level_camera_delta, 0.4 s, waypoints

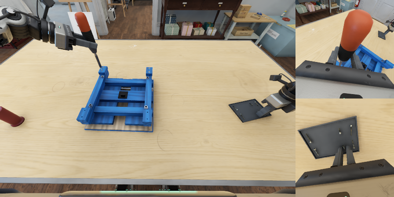R 507 438 259, 0 100 0, 97 0 25, 12. L -224 228 462, 76 49 43, 50 0 -87, 36. Base. Head 0 52. Camera 453, 0 79 61, 100 0 0

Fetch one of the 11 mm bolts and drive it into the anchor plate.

R500501500 L500503499500500500490 B500500500
